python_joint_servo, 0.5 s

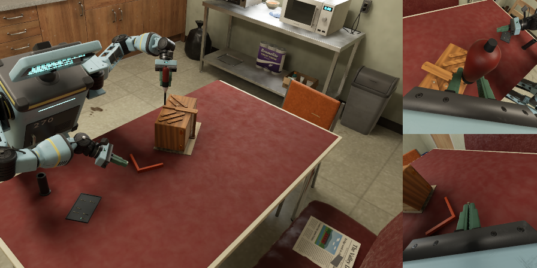R joints 119 19 -103 115 24 -49 -100, 511 97 138, 58 63 -52, 72 -69 -3, 2. L joints 107 123 -61 112 139 -74 -51, 320 510 314, 52 -49 -70, -68 -73 0, 33. Torso joints 358. Base. Camera 1482 -586 1174, -51 63 -59, 73 68 8
right.servo_j([2.074, 0.338, -1.803, 2.007, 0.420, -0.860, -1.738])
right.gripper.move(0.002)
left.servo_j([1.870, 2.146, -1.065, 1.956, 2.428, -1.284, -0.897])
left.gripper.move(0.033)
torso.move(0.358)
base.move(0.000, 0.000, 0.000)

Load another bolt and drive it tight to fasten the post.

right.servo_j([1.867, 0.136, -1.680, 1.858, -0.138, -0.922, -1.588])
right.gripper.move(0.000)
left.servo_j([1.872, 2.147, -1.080, 1.964, 2.423, -1.271, -0.904])
left.gripper.move(0.023)
